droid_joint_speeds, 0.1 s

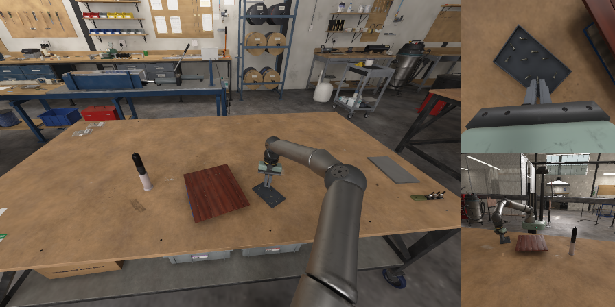R joints 41 69 61 72 -52 82 -145, 627 -107 790, -20 6 -98, 28 96 0, 6. Torso joints 430. Base. Camera 19 142 1457, 80 -7 -60, -9 -100 0

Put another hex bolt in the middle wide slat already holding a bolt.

[0.11, -0.31, 0.24, 0.21, 0.00, -0.03, 0.30, 1.00, -0.006, 0.000, 0.000, 0.00]
